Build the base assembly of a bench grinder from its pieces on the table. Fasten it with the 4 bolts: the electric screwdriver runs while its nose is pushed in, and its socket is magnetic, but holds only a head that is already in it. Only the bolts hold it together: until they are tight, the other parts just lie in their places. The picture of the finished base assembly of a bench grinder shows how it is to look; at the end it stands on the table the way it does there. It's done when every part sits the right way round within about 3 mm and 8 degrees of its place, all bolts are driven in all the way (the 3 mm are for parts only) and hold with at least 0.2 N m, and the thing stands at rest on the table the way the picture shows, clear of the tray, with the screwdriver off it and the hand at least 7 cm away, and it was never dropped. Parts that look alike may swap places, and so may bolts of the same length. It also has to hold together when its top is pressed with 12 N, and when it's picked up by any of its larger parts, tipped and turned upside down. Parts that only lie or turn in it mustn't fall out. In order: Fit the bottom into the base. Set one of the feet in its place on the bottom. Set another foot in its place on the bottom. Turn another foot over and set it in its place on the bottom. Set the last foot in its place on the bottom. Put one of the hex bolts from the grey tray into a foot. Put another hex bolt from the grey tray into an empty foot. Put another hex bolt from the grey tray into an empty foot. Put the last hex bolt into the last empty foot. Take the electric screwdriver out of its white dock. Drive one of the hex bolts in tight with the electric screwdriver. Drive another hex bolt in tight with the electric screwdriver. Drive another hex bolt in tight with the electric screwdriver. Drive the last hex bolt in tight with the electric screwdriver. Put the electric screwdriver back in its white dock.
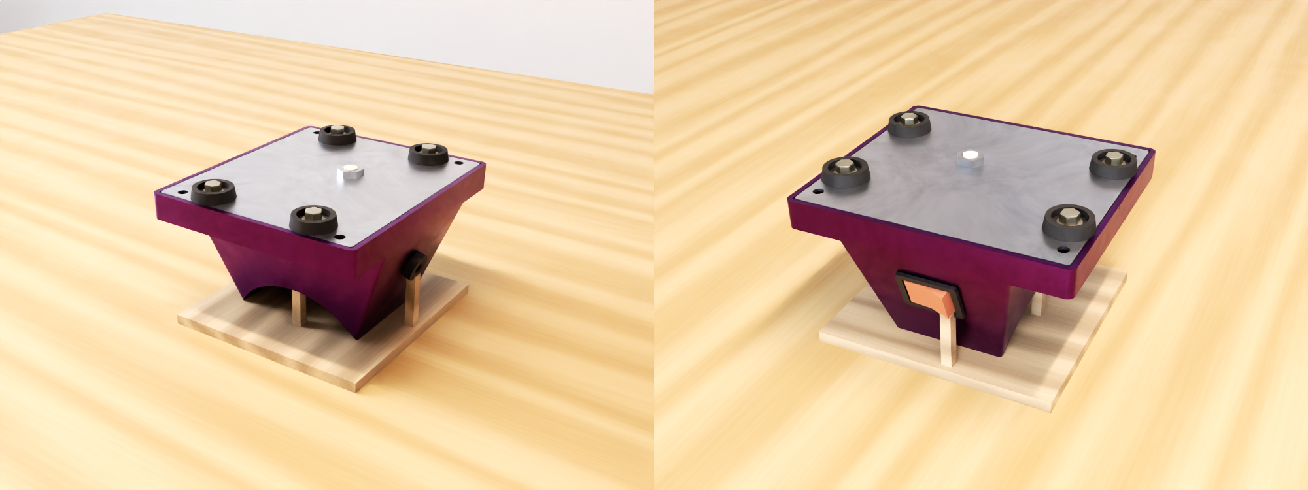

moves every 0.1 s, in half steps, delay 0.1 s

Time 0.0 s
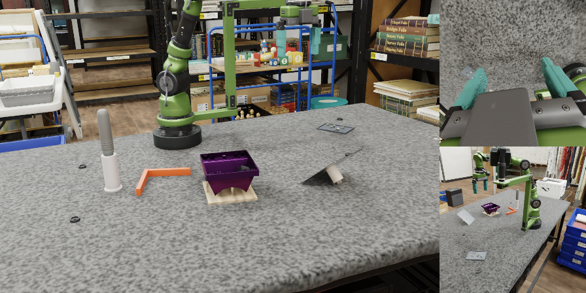C519 R553538546500600500406500467094e483489580

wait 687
R501504497499502498460
R503514492500504496460
R505526482498508492460
R509544472496514486500
R512558461493518481460
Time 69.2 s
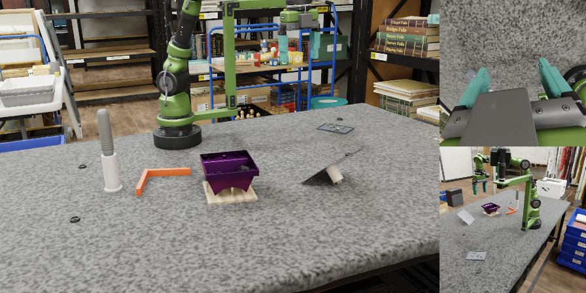C519 R554542543504600499404504472077e483489580

R515570453493522475460
R515576447490524474500
R516580444490526474500
R516580444487526473500
R516578444485526474500
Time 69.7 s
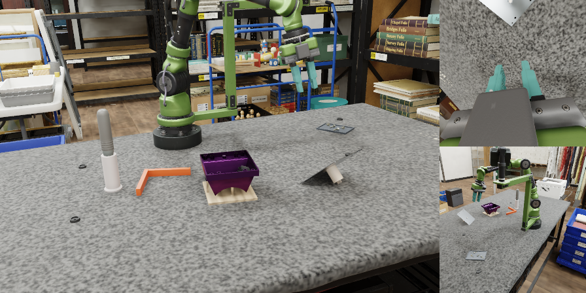C519 R558562530525596488403524491030e480488579

R514578445484526476500
R513578443484526476500
R513578443483524477500
R512578441481524478500
R513574447482524480500
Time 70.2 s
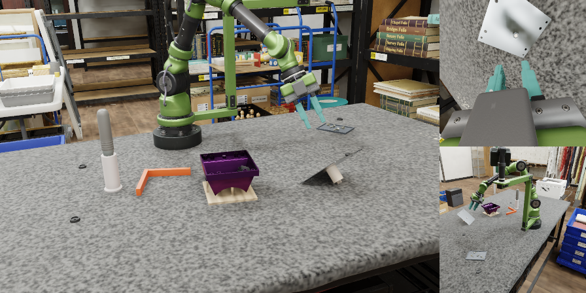C519 R561583515539586467411544508030e486491575

R511564453483522482500
R508550461484516485500
R505536473489510490500
R504522485493506494500
hold
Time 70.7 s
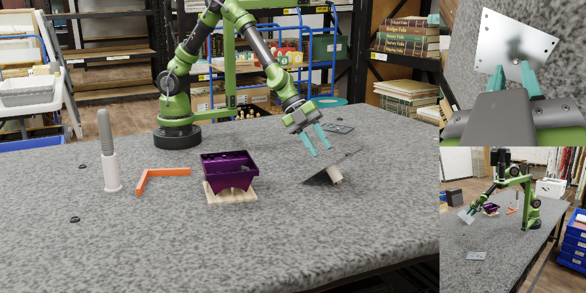C519 R563596505544575450419557515030e500499574

R501502497
hold
hold
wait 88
R502502499500502500492
R506510499
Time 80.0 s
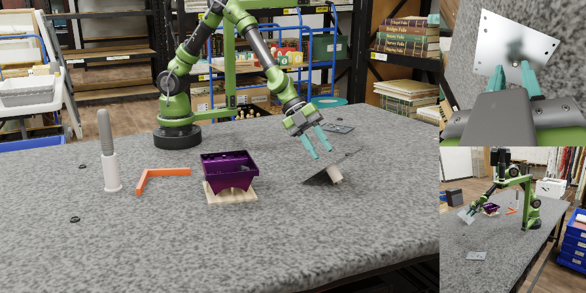C519 R563597504544574449420558515030e501500574

R510520498
R512528492
R514530491500502500500
R512522492
R508514494
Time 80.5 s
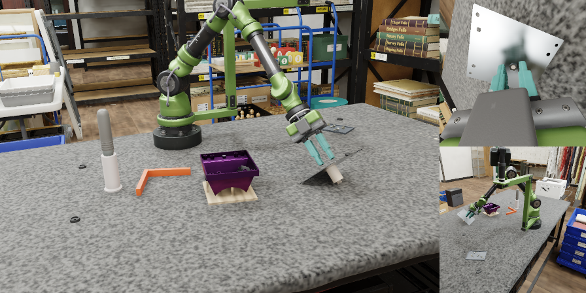C519 R566603503543574449420557516022e506504573

R506508493
R503506496500500500478
hold
R500500500
hold
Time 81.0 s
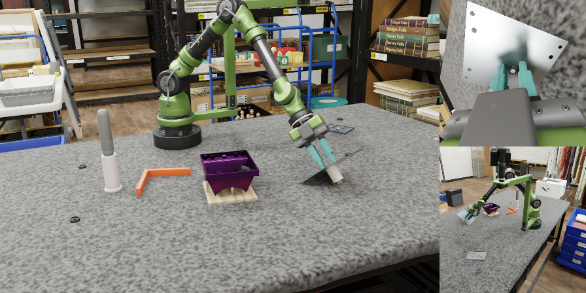C519 R568605501543574448420558516022e508506572

hold
hold
hold
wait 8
R500490500
R500478500
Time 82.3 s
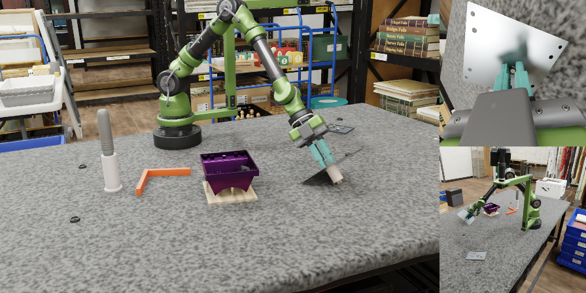C519 R567605501543574448420557516013e508506572

R502466499502492499500
R503462501503484501500
R496462500504476505500
R490466502505468506500
R479470499505464506500
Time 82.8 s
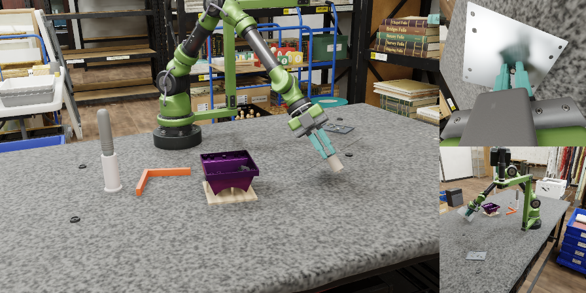C519 R567597502547577457417555507013e499501566

R475474499506464508500
R472476498506464508500
R470478497504464509500
R467480496504464509500
R468482498504464509500
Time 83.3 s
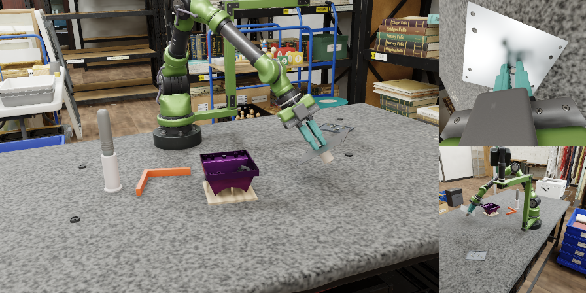C519 R560590501552583478414548481013e477499550

R468484498503464507500
R467484496502464508500
R464486495501464511500
R464486495501464511500
R464486495500464509500
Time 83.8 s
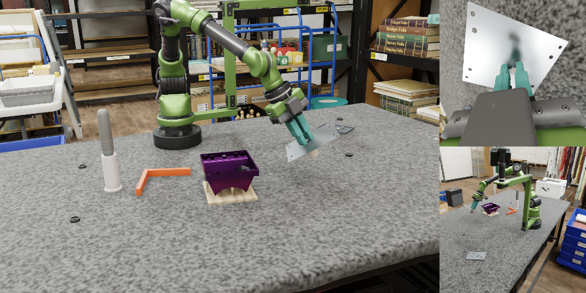C519 R550586500548588497421541454013e465503543

R464488495500464509500
R463490496498464510500
R462490494498466510500
R462490494498466510500
R461490492496464511500
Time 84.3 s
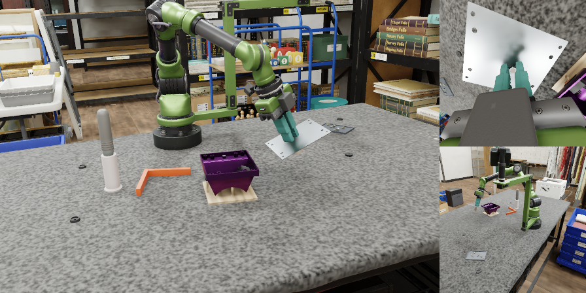C519 R540583499539592511437535430013e461505539

R461490492495464509500
R461490492495464509500
R461492492495464509500
R461492492495464509500
R460492490494464507500
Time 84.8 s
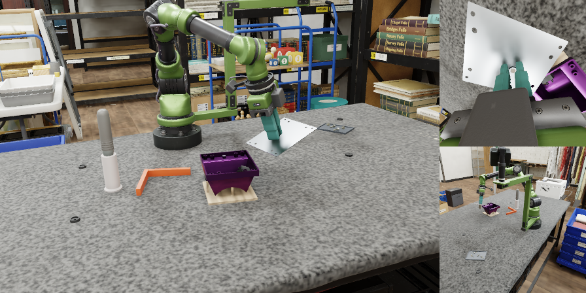C519 R530581497526595518462527412013e460507538

R460490490493466508500
R460490490493466508500
R462490489492464506500
R462490489492464506500
R462488489492464506500
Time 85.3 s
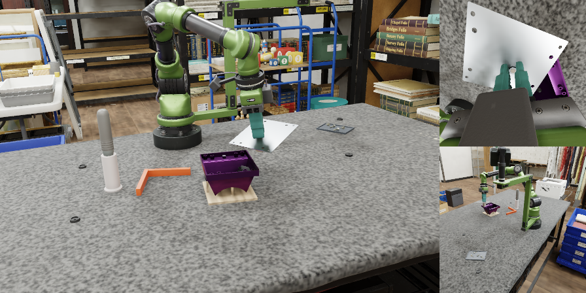C519 R519578494513597518491519402013e458506538

R462488489492464506500
R462488489491464504500
R464488488490464502500
R464486488490466502500
R464486488490466502500
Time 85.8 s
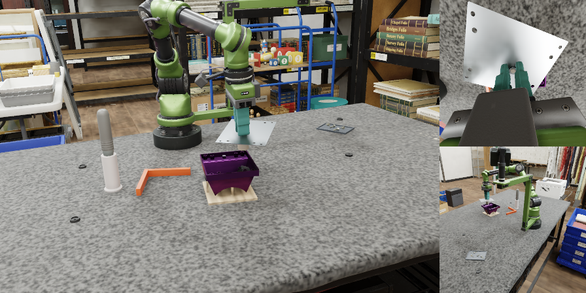C519 R509575491504599512524511404013e456504541

R464488490490464502500
R464492488490464502500
R465498488489464501500
R476508491491468500500
R489518496493474499500
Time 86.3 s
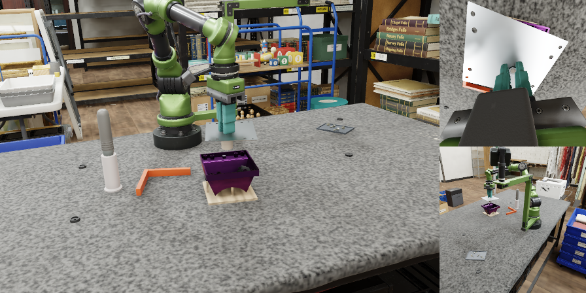C519 R499574488500600503554503416013e451501545

R496524497496482500500
R499524498498490501500
R500514500
R501504502
hold
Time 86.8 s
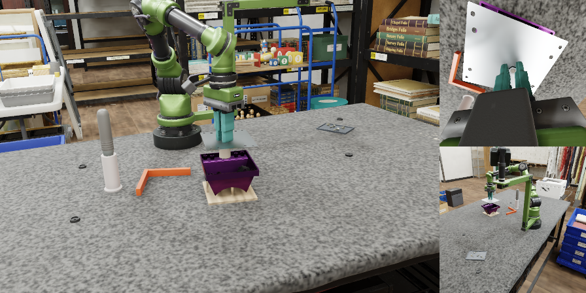C519 R499579488499600501563501423013e450501544

hold
Re562468537
hold
hold
hold
hold
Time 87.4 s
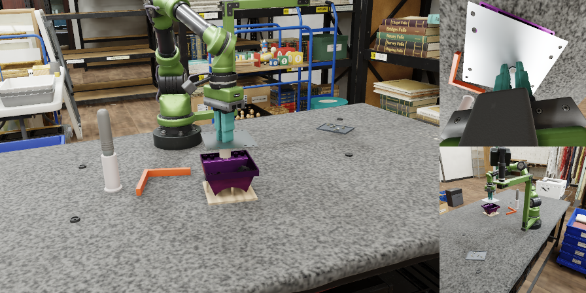C519 R499579488500600501563501423013e458497549

hold
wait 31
R500506500
R502520504499500498500
R503536507501500497500
R503546507
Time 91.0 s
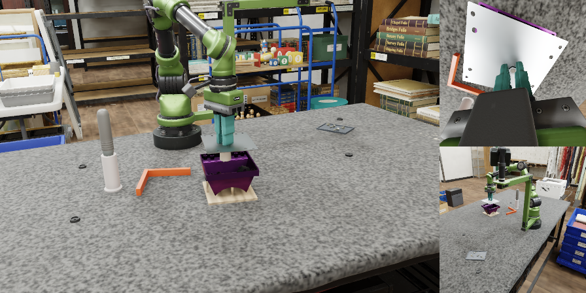C519 R499582488500600500563500423013e457497549

R503546505
R502536504
R501524502
R500516500
R500510500
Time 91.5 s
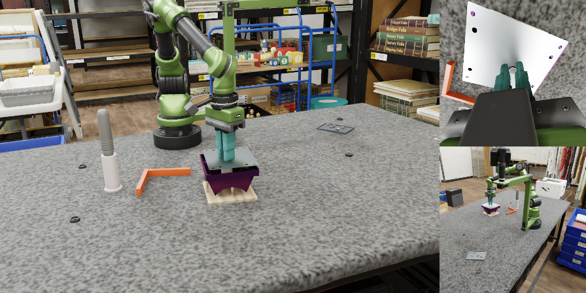C519 R499592490501600501563500423013e457500545

hold
hold
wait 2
Re509496505
hold
hold
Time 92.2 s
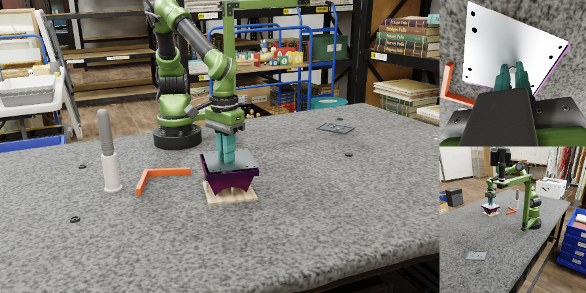C519 R499593489501600501563500423013e458500545

hold
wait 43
R498500496503500496500
R495500494506500495500
R495500494
R498502496
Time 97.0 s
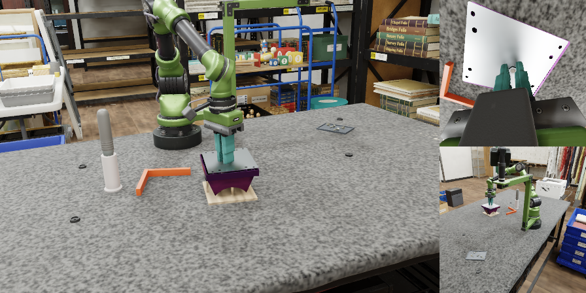C519 R499593489503600504563501423013e458501544

R499502498
R498502496
R496500495
hold
R498500496498500501500
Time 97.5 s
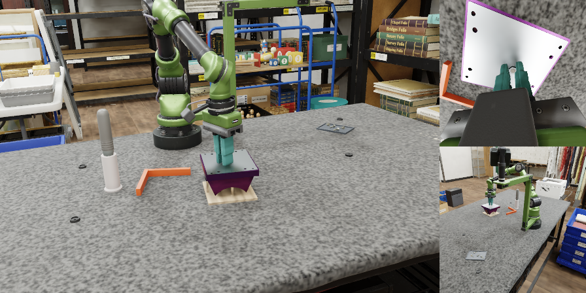C519 R498594488503600504563501423013e457501543

R499502498496500502500
R499502498496500502500
R499504498496500502500
R499502498496500502500
R500502500
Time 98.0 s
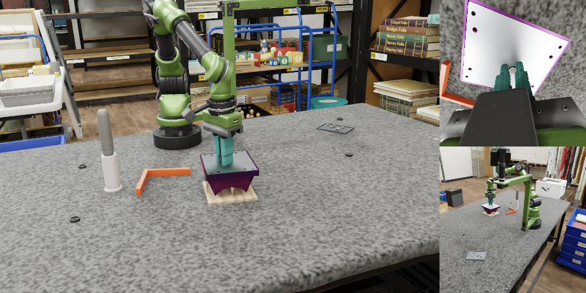C519 R498594488502600502563500423013e458501544

hold
hold
R501502502
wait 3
Re516496506
hold
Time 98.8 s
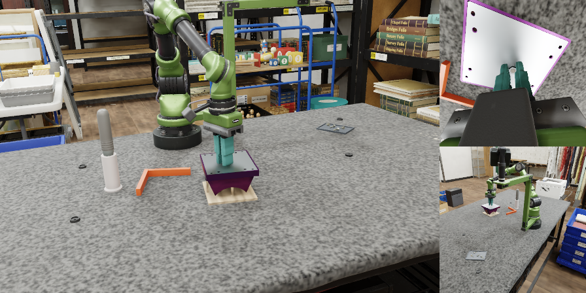C519 R498594488501600501563500423013e458501544

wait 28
R500500500
R500502500500500500514
hold
hold
hold
hold
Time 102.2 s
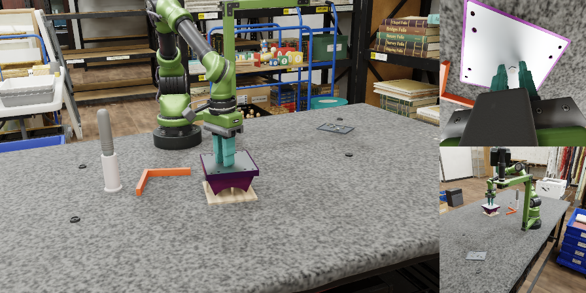C519 R498594488501600501563500423026e460500545

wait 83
R500500500
hold
hold
hold
hold
hold
hold
hold
hold
hold
hold
hold
hold
hold
hold
hold
hold
hold
hold
hold
hold
hold
hold
hold
hold
hold
hold
hold
hold
hold
hold
hold
hold
hold
hold
hold
hold
hold
hold
hold
hold
hold
hold
hold
hold
hold
hold
hold
hold
hold
hold
hold
hold
hold
hold
hold
hold
hold
hold
hold
hold
hold
hold
hold
hold
R500492500
R500480500500500500510
R489468496
R472462491500502500500
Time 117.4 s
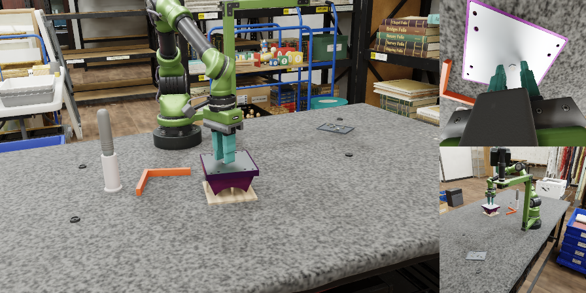C519 R498591488501600501564500423027e460499546

R445476482
R419500474501504502500
R406516469
R403522468500502500500
R401524469500502500500
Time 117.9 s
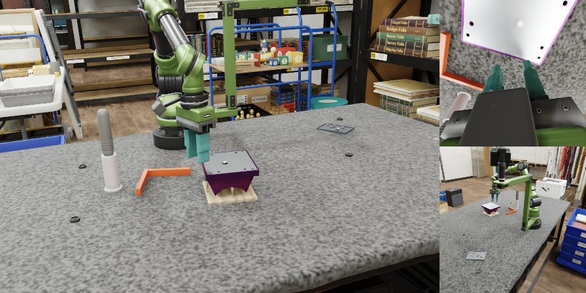C519 R480589482501600501562500421037e454499547

R401524469500504500500
R403524468
R403522468498502501500
R404522470499502503500
R402522471499504503500
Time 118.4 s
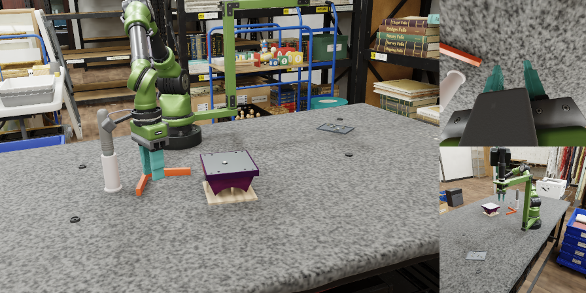C519 R453596474501600501560500420037e444503543

R403524468
R403524468500502500500
R401524469500502500500
R404522470498504501500
R411520471
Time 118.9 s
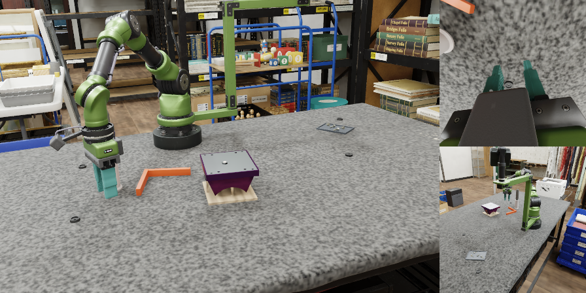C519 R427602465500600501558501418037e433513537

R422518475500502500500
R440514482500502500500
R461510488
R480506494
R492502497
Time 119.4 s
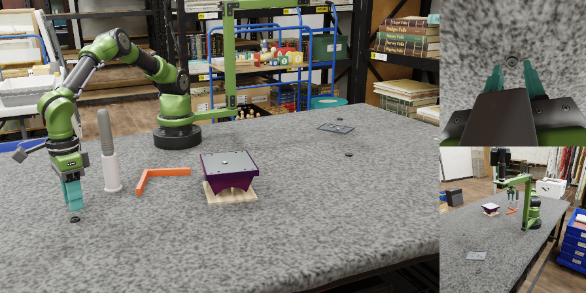C519 R411606460500600501556500417037e427524532

hold
hold
Re512494497
hold
hold
